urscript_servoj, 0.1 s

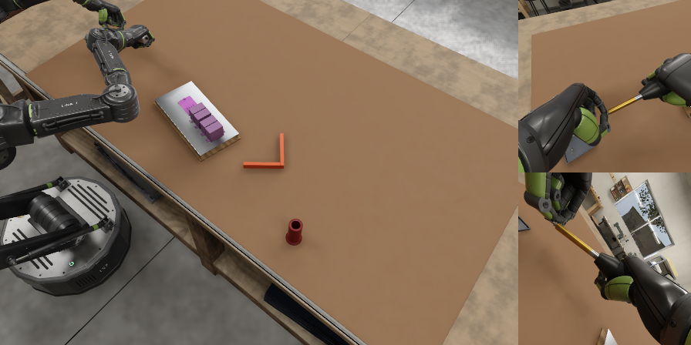R joints 82 33 -87 101 23 -72 60, 621 -110 876, 42 -21 -88, 90 25 37, 0, tips 36 65 102, 20 36 70, 6 35 70, -9 31 66, -22 29 63. L joints 77 26 -66 77 75 -70 57, 592 34 883, -26 -48 -84, -96 6 26, 0, tips 17 -40 106, 19 -53 108, 6 -45 63, -11 -43 56, -22 -42 51. Torso joints 300. Base. Camera -36 -1171 1863, 42 35 -84, 64 -77 0
servoj([1.4317, 0.5682, -1.5259, 1.7554, 0.4074, -1.2483, 1.0483]) # right
rq_move(255) # right
set_thumb([0.036, 0.065, 0.102]) # right
set_index([0.020, 0.036, 0.070]) # right
set_middle([0.006, 0.035, 0.070]) # right
set_ring([-0.009, 0.031, 0.066]) # right
set_little([-0.022, 0.029, 0.063]) # right
servoj([1.3477, 0.4517, -1.1582, 1.3481, 1.3051, -1.2293, 0.9921]) # left
rq_move(255) # left
set_thumb([0.017, -0.040, 0.106]) # left
set_index([0.019, -0.053, 0.108]) # left
set_middle([0.006, -0.045, 0.063]) # left
set_ring([-0.011, -0.043, 0.056]) # left
set_little([-0.022, -0.042, 0.051]) # left
set_torso([0.300])
set_base([0.000, 0.000, 0.0000])

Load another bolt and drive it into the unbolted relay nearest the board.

servoj([1.4288, 0.5497, -1.5285, 1.7486, 0.4023, -1.2602, 1.0519]) # right
set_thumb([0.034, 0.070, 0.099]) # right
set_index([0.021, 0.043, 0.055]) # right
set_middle([0.005, 0.044, 0.058]) # right
set_ring([-0.011, 0.040, 0.053]) # right
set_little([-0.021, 0.040, 0.050]) # right
servoj([1.3490, 0.4480, -1.1583, 1.3496, 1.3056, -1.2283, 0.9943]) # left
rq_move(254) # left
set_thumb([0.020, -0.055, 0.097]) # left
set_index([0.022, -0.039, 0.098]) # left
set_middle([0.006, -0.045, 0.062]) # left
set_little([-0.021, -0.042, 0.051]) # left
set_base([0.000, 0.000, -0.0001])
